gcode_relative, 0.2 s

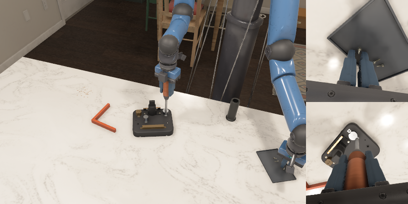R 462 43 940, 0 0 -100, -25 97 0, 32. L 287 552 778, -20 -3 -98, 14 -99 0, 10. Base. Camera 1082 658 1674, -49 -55 -68, -75 66 0

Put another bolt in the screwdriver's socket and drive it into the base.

T1 G91 G1 X0.0 Y0.0 Z0.0 A0.0 B0.0 C0.0 S0.0
T2 G91 G1 X0.0 Y0.0 Z0.0 A0.0 B0.0 C0.0 S10.5
